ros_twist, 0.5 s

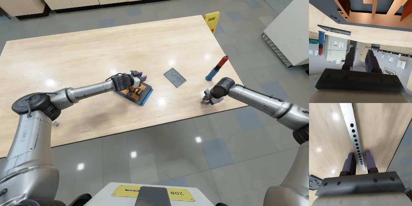R 497 -331 15, 0 0 -100, -92 -40 0, 28. L 608 102 88, 64 -56 -53, 66 75 0, 30. Base. Camera 216 3 642, 36 2 -93, 5 -100 0

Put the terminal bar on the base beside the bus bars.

right_twist: {linear: {x: 0.002, y: 0.000, z: -0.002}, angular: {x: 0.00, y: 0.00, z: 0.00}}
right_gripper: {position: 0.001}
left_twist: {linear: {x: 0.000, y: 0.000, z: 0.000}, angular: {x: 0.00, y: 0.00, z: 0.00}}
left_gripper: {position: 0.030}
cmd_vel: {linear: {x: 0.000, y: 0.000}, angular: {z: 0.000}}
